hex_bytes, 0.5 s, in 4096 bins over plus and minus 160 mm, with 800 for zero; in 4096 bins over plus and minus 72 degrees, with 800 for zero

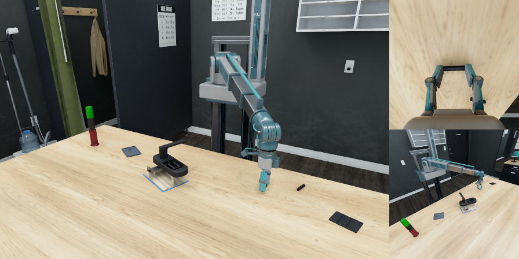R 274 596 928, 0 100 0, 49 0 87, 49. Base. Camera 1378, -1 35 93, 100 2 0

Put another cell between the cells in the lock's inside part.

9D977D651801800943928800800800
